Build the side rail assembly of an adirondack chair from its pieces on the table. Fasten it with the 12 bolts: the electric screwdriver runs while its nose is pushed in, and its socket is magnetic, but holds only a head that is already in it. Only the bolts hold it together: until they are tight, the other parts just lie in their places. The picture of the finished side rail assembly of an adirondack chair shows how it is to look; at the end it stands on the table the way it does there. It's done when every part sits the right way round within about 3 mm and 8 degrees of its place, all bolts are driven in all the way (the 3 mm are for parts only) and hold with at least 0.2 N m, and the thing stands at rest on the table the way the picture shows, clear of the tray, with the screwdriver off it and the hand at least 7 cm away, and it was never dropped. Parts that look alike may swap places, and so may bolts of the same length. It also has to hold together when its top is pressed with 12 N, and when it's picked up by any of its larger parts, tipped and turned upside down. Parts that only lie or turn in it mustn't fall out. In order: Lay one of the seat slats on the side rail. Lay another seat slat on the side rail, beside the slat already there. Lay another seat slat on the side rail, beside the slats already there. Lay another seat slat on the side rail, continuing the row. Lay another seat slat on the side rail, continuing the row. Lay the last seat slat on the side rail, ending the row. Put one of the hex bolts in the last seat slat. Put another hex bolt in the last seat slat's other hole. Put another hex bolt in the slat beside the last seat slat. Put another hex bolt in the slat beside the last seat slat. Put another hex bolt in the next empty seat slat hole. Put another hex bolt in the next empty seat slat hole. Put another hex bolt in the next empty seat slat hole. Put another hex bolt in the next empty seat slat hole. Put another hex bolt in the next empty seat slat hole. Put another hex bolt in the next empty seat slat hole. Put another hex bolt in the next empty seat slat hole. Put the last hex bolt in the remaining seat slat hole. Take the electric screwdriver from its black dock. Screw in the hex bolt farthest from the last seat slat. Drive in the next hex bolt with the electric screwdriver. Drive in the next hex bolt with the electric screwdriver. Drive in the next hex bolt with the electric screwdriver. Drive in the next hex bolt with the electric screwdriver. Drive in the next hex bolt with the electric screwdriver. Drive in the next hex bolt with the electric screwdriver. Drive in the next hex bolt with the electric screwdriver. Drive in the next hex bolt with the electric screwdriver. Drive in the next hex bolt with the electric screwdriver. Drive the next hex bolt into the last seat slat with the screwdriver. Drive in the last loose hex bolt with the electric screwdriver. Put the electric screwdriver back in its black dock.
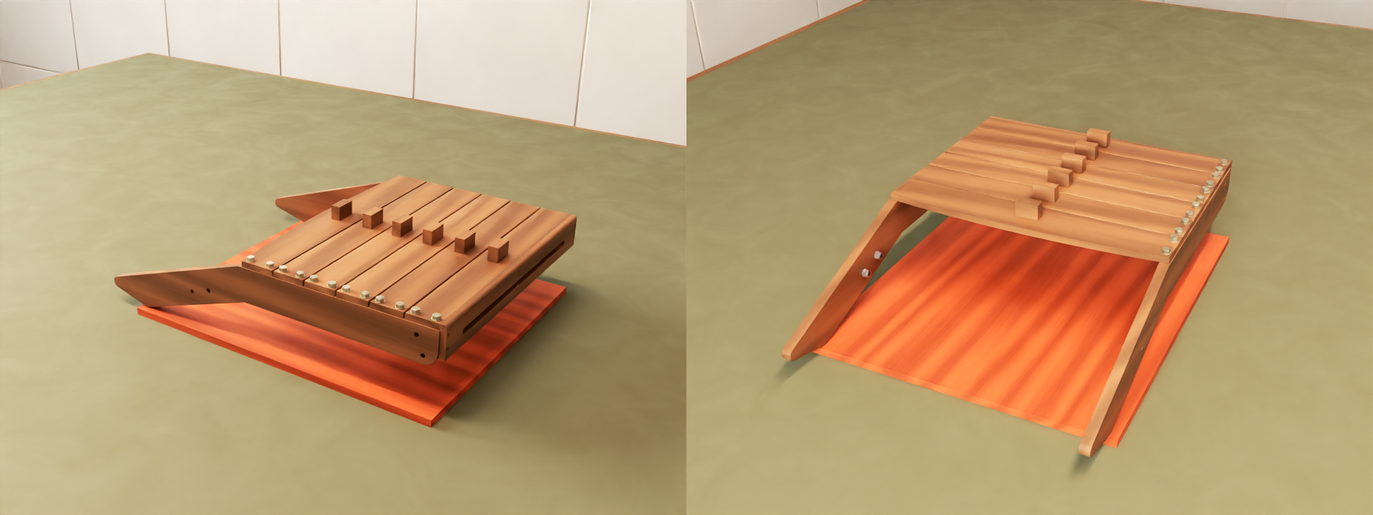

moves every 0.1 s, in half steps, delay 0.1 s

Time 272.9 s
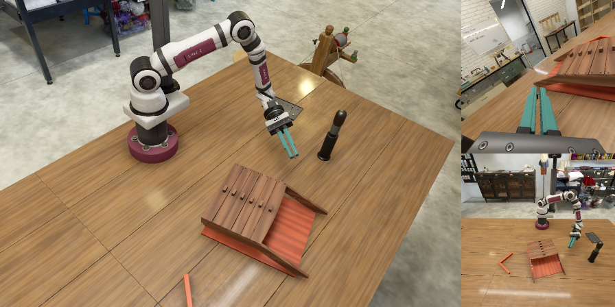C546 R564679425535523409413545478006

R494494448472470548500
R496500461479478535500
R498504476487486521500
R499506489493492511500
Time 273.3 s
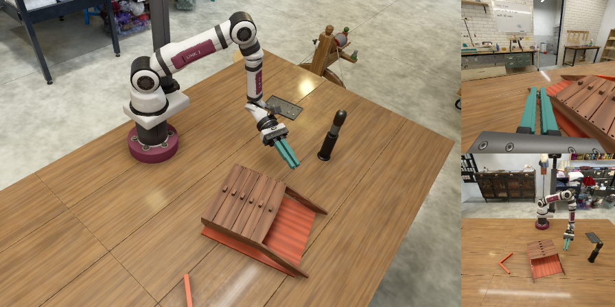C546 R562678414548519414412505452006

hold
R500502500
hold
hold
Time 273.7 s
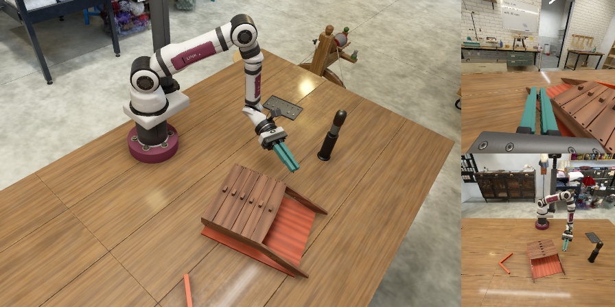C546 R562679412550519415414499449006

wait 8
R498500497
R493500492
R489500485
R484500479
